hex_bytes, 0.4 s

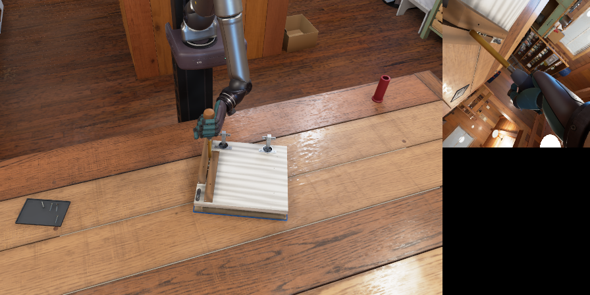R -89 868 866, -95 6 -30, 30 23 -92, 0, tips 35 63 103, 19 37 69, 5 35 70, -9 28 70, -21 27 69. Base. Camera 1087, 1 74 68, 100 -1 0

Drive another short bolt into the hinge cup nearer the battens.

84581A7F78067E97F4FFF800800800800800800800800800810800801800800800800800800
